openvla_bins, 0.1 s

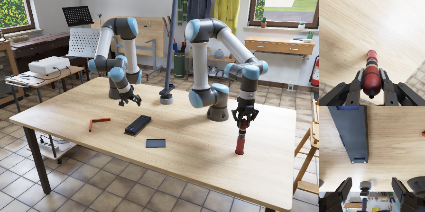R -170 -19 1582, 25 58 78, -89 -18 42, 85. L 427 89 1254, 3 90 44, 100 -4 3, 34. Camera 819, -2 -90 -44

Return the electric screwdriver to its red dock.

128 128 128 128 128 128 255 127 128 128 128 128 128 185
